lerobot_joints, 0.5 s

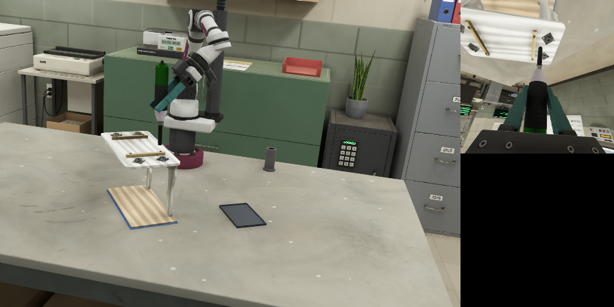R joints -26 27 76 -71 84 65, 507 59 341, 45 -55 -71, 77 63 0, 35. Camera 1778 473 669, -94 -15 -32, -19 98 9
{"j1.pos": -25.7, "j2.pos": 26.6, "j3.pos": 76.1, "j4.pos": -70.5, "j5.pos": 84.5, "j6.pos": 65.1, "grip.pos": 44}

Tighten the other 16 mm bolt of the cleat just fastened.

{"j1.pos": -25.0, "j2.pos": 30.7, "j3.pos": 73.0, "j4.pos": -70.4, "j5.pos": 82.6, "j6.pos": 66.1, "grip.pos": 32}
